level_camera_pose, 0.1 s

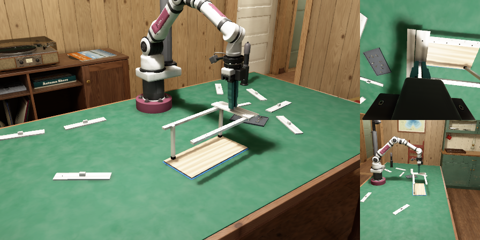R 186 415 1050, 5 100 1, -74 5 -68, 7. Camera 570, 0 41 91, 100 0 0
R546604513505600501426505432007

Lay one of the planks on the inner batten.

R547603513505600501426505432000
